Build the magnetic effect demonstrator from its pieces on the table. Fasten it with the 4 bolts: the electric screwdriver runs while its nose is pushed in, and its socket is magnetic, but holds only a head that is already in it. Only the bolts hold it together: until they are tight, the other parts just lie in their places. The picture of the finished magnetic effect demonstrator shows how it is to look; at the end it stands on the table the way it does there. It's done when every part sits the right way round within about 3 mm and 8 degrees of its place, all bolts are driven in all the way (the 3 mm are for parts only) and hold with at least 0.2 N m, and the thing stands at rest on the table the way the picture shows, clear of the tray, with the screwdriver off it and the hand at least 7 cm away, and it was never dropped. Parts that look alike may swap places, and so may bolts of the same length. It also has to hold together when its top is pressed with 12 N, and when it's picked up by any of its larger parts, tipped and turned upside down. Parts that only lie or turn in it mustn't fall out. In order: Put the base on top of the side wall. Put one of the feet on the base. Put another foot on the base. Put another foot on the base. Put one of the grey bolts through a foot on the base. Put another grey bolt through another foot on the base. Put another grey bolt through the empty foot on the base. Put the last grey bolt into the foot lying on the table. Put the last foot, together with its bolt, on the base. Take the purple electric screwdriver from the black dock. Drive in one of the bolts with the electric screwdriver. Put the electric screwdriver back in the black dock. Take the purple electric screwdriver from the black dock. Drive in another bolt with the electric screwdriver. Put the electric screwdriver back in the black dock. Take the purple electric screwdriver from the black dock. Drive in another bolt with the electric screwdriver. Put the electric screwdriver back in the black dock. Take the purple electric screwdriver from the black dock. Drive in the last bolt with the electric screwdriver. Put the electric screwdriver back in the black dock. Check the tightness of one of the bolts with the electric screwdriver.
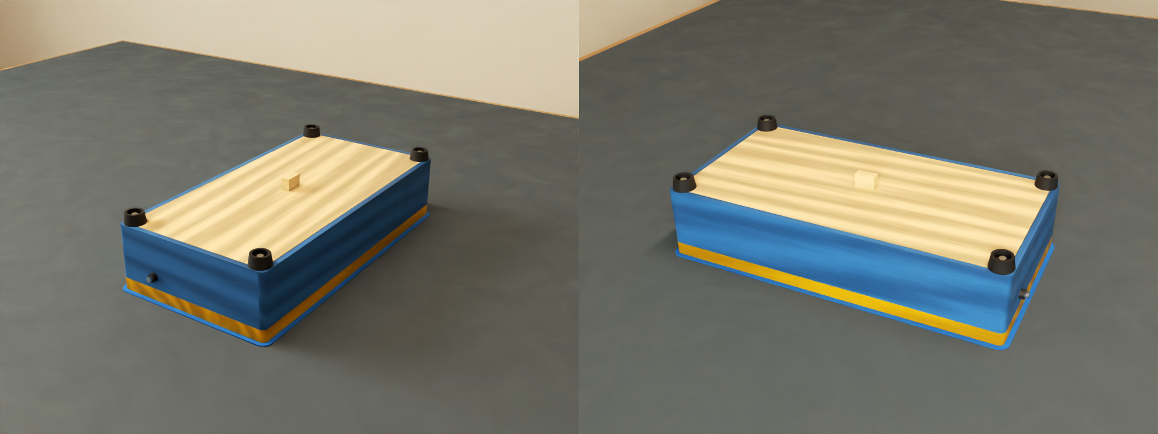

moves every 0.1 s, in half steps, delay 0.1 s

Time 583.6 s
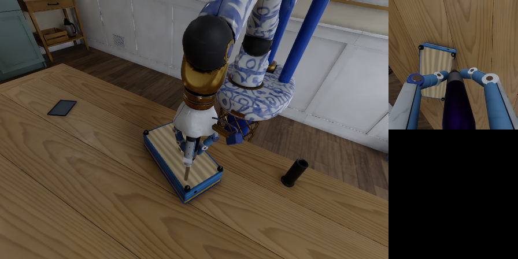C543 R509588321495600500405496469025t500482643i520511645m483509645e547491386

R534526500496500520500
R528524499497500514500
R516518498497500508500
R506512499500500504500
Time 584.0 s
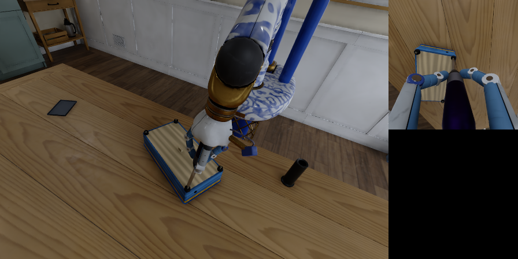C543 R514593320485599498406485469025t500482643i520511645m483509645e553489385

R502508500500500502500
R500506500
R498506502
R498510500m526491483
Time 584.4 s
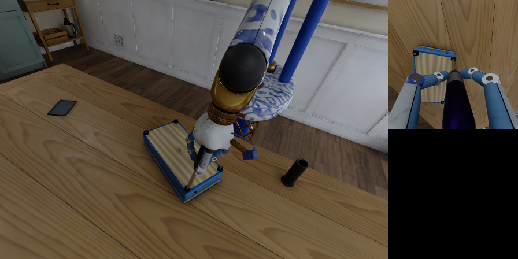C543 R514594320484599497406484469025t500482643i520511645m483509644e553490385

R498510500t500513494
R498508500
hold
hold
